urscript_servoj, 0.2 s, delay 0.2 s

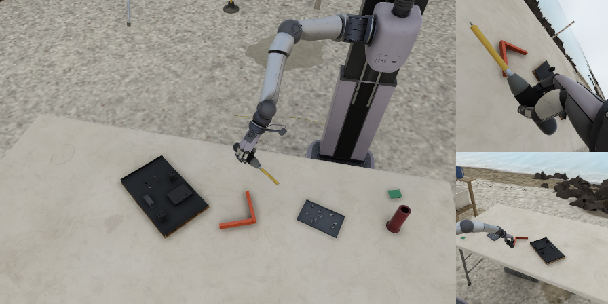R joints 117 57 22 73 79 27 -121, 554 -474 105, -3 -5 -100, 87 -49 0, 25, tips 14 20 104, 15 58 105, 3 57 105, -11 57 102. Torso joints 783. Base. Camera 1401 -355 1125, -64 -15 -76, -21 98 -1
servoj([2.0361, 0.9964, 0.3811, 1.2824, 1.3868, 0.4683, -2.1183])
rq_move(176)
set_thumb([0.014, 0.020, 0.104])
set_index([0.015, 0.058, 0.105])
set_middle([0.003, 0.057, 0.105])
set_ring([-0.011, 0.057, 0.102])
set_torso([0.783])
set_base([0.000, 0.000, 0.0000])

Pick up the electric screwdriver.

servoj([2.1764, 0.8892, 0.2594, 1.4225, 1.1067, 0.6143, -2.1928])
rq_move(224)
set_thumb([0.014, 0.055, 0.089])
set_index([0.017, 0.034, 0.097])
set_middle([0.004, 0.047, 0.101])
set_ring([-0.010, 0.051, 0.100])
set_base([0.000, 0.000, -0.0001])
